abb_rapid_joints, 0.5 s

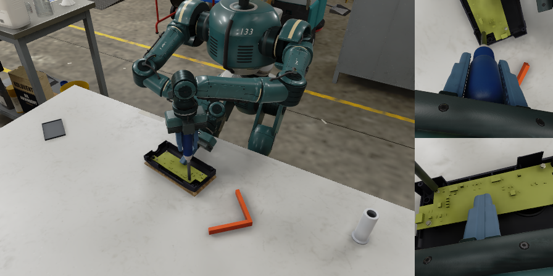R joints 75 4 -107 98 -162 97 113, 493 29 44, 83 -14 -53, -17 -99 0, 0. L joints 92 17 -81 68 -91 101 95, 553 89 187, -1 0 -100, -71 71 1, 34. Torso joints 313. Base. Camera 1180 531 854, -66 -39 -64, -51 86 0
T_ROB_R: MoveAbsJ [74.6,3.6,-107.3,98.4,-162.4,97.1,112.9], vmax, fine, tool0;
T_ROB_R: g_MoveTo 0.0;
T_ROB_L: MoveAbsJ [92.2,17.5,-80.6,67.8,-91.3,100.6,95.4], vmax, fine, tool0;
T_ROB_L: g_MoveTo 34.5;
Set_torso [312.8];
Set_base [0.0,0.0,0.0];

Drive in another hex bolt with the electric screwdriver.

T_ROB_R: MoveAbsJ [74.4,3.7,-107.3,98.2,-162.1,96.8,112.7], vmax, fine, tool0;
T_ROB_R: g_MoveTo 0.3;
T_ROB_L: MoveAbsJ [92.4,17.0,-80.9,67.8,-91.6,100.9,95.8], vmax, fine, tool0;
T_ROB_L: g_MoveTo 0.2;
